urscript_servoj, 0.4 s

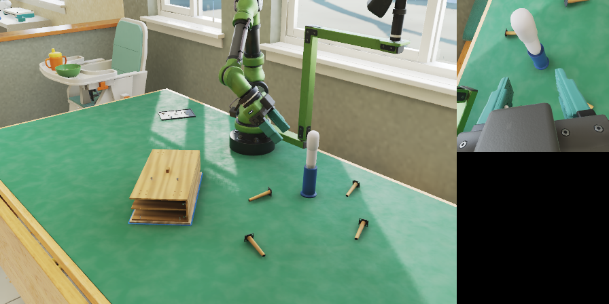R joints 24 2 58 130 31 71 -130, 160 283 187, -37 59 -72, 89 44 -10, 62. Camera 1105 1139 717, -59 -68 -42, -76 66 0
servoj([0.4194, 0.0350, 1.0075, 2.2640, 0.5376, 1.2331, -2.2720])
rq_move(87)

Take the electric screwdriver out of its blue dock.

servoj([0.2618, 0.2714, 1.0860, 2.2566, 0.5965, 0.8715, -2.1993])
